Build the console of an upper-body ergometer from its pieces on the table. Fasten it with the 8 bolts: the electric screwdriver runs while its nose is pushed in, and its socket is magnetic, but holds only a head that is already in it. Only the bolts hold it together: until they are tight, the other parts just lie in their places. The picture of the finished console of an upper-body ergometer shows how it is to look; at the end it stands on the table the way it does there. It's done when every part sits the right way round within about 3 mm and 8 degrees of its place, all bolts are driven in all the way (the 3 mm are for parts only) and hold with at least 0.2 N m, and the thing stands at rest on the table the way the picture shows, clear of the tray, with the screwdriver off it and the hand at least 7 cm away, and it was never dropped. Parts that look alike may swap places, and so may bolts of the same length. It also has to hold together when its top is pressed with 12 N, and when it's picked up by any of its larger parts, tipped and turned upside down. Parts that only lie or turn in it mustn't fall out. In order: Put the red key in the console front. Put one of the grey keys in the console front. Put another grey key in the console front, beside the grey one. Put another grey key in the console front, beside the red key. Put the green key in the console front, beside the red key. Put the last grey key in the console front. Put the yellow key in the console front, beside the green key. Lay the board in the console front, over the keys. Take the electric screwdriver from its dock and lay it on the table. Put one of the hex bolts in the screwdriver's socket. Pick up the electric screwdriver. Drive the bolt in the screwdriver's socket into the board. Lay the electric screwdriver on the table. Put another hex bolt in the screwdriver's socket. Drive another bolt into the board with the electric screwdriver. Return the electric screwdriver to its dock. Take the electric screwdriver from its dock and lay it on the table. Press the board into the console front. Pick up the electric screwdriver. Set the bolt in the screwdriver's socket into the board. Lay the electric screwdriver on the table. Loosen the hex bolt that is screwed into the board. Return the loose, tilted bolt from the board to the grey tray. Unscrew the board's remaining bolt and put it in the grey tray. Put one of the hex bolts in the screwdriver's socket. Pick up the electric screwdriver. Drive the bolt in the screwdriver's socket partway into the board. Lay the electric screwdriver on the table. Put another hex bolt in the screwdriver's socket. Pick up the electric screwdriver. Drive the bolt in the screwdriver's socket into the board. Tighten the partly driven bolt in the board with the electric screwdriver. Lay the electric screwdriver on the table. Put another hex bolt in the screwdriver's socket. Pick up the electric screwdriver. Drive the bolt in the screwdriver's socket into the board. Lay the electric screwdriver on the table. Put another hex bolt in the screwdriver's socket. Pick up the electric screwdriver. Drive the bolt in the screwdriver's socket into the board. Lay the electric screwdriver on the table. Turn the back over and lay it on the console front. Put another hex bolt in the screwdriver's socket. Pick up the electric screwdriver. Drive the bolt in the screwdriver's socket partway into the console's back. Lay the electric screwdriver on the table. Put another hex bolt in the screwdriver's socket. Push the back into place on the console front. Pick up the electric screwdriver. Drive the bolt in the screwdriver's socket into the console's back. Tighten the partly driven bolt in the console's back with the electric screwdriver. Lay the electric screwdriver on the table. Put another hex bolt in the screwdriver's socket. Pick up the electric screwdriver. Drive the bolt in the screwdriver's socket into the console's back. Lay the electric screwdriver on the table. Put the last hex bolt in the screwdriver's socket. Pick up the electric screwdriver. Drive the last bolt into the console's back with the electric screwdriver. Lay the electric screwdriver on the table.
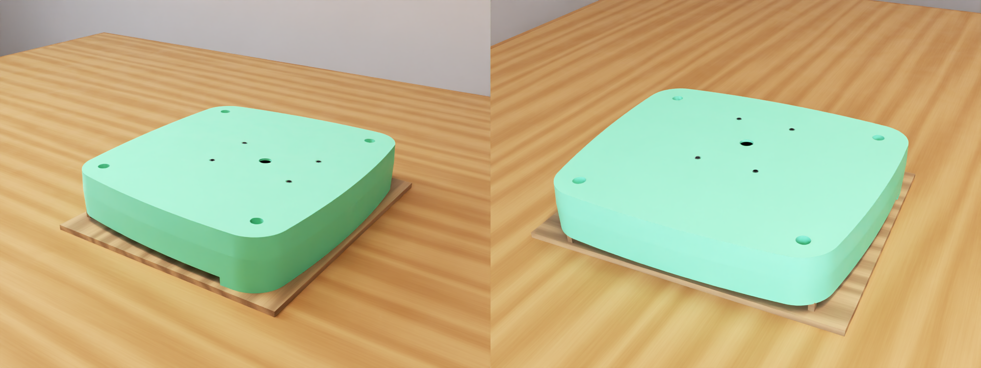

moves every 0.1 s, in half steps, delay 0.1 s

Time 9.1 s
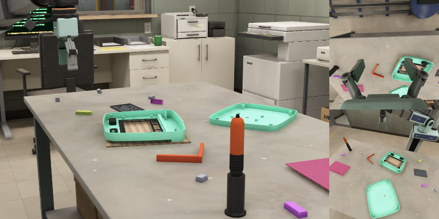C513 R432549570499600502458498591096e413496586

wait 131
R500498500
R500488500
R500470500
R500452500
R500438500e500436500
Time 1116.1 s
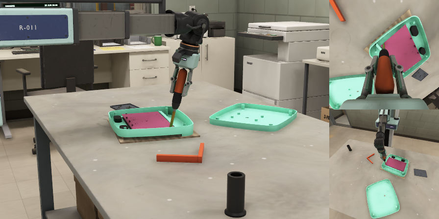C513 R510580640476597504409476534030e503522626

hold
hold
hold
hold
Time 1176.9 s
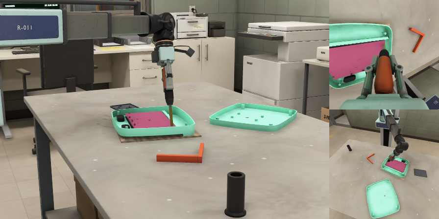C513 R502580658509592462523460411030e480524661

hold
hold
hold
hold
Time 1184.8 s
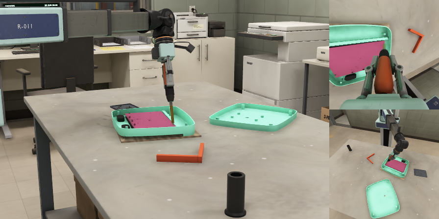C513 R502577658511593464523462410030e480521659

hold
hold
hold
hold
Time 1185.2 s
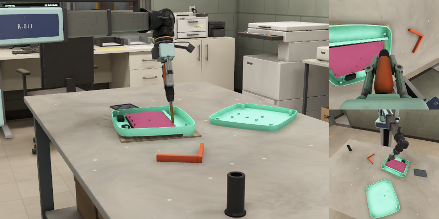C513 R502577658511593464523462410030e480521660

hold
hold
hold
hold
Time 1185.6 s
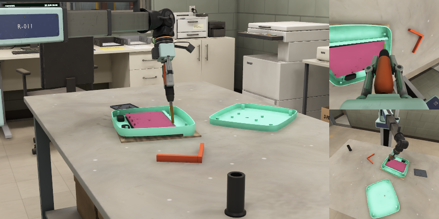C513 R502577658511593464523462410030e480521660

hold
hold
hold
hold
hold
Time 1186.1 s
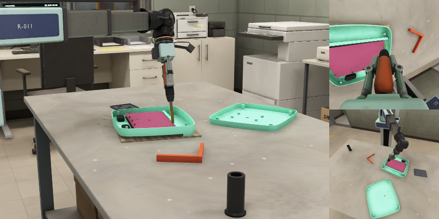C513 R502577658511593464523462410030e480521660

hold
hold
hold
hold
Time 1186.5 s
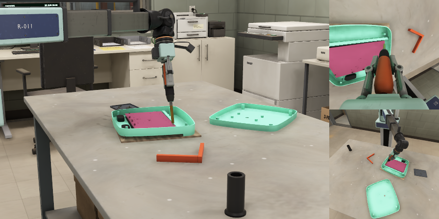C513 R502577658511593464523462410030e480521660

hold
hold
hold
hold
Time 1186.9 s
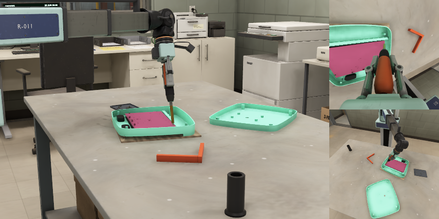C513 R502577658511593464523462410030e480521659

hold
hold
hold
hold
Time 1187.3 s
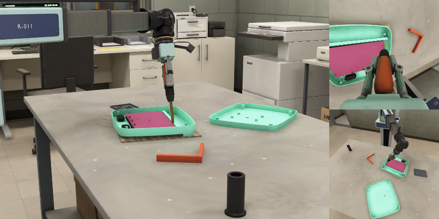C513 R502577658511593464523462410030e480521660

hold
hold
hold
R500490500
R500472500
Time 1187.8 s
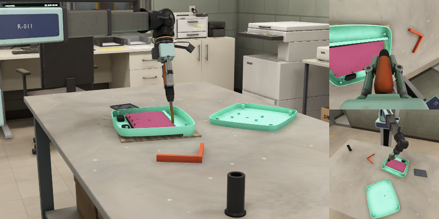C513 R502577658511593464523462410030e480521660

R500456496
R501444487501504497500
R505446468503510497500
R509456441504518494500
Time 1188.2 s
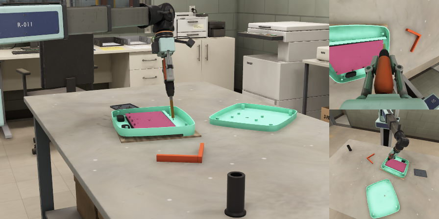C513 R502572657511593464523463410030e480515659

R516470414508526493500
R521482393509532490500
R523488382511536489500
R525488377510538487500
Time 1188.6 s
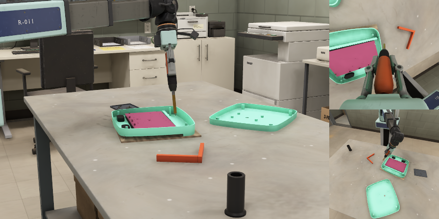C513 R505565644510594467509466406030e482510646

R525488377510540487500
R526488380509540490500
R526490378509540490500
R527490376509540490500
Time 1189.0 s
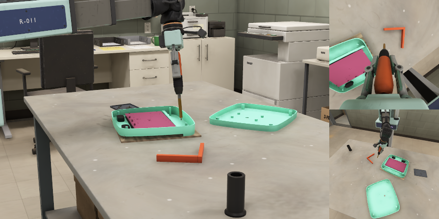C513 R510563623508595471484472405030e485508624

R527492371509540490500
R527492371510540492500
R528492373510540492500
R527490376510540492500
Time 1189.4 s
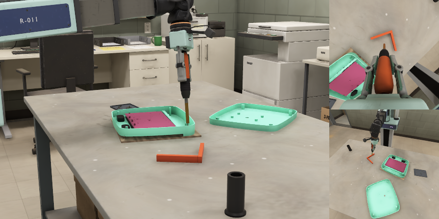C513 R515562601507597475460479411030e488506603

R525490377510540492500
R524490375508540493500
R524490375508542493500
R523492373509542494500
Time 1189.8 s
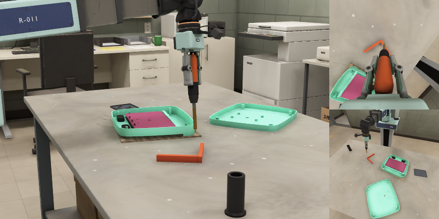C513 R520561579505598479439487422030e492505582

R526494374509542494500
R524492375509540494500
R525490377507540495500
R523490377507540497500
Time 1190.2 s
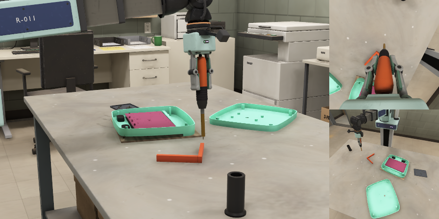C513 R524560557503599484421493439030e496503561

R523490377507542497500
R524492375507542497500
R523492373507542497500
R523492373507542497500
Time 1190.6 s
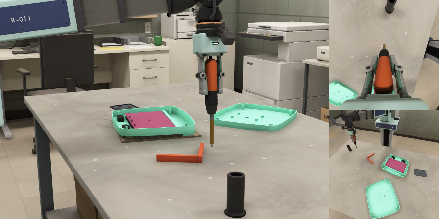C513 R529558536502599488408497460030e501502541

R521492374507542497500
R522490375508540499500
R523490377506540500500
R526488380506540500500
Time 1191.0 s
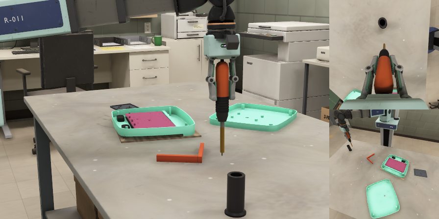C513 R532557516501600493402499481030e506501520

R523490394504536500500
R517492418504526500500
R510494449503518501500
R505496474
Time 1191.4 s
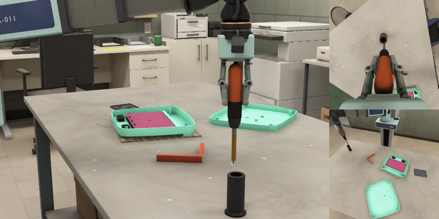C513 R537556495499600497400499506030e511499502

hold
hold
hold
hold
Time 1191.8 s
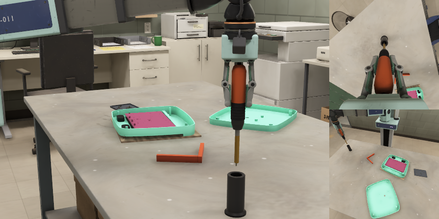C513 R537555492499600498400499510030e512499499

hold
hold
hold
hold
hold
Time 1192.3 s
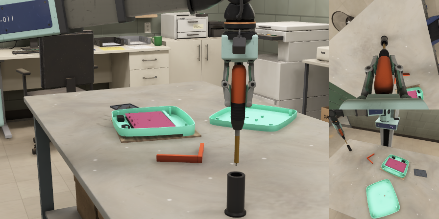C513 R537555492499600498400499510030e512499499

hold
hold
hold
hold
hold
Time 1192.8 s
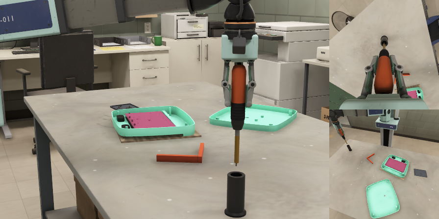C513 R537555492499600498400499510030e512499499

hold
hold
hold
hold
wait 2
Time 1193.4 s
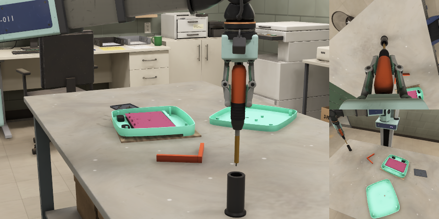C513 R537555492499600498400499510030e512499499

hold
hold
hold
hold
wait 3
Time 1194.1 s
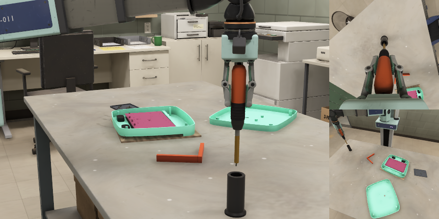C513 R537555492499600498400499510030e512499499

hold
hold
hold
hold
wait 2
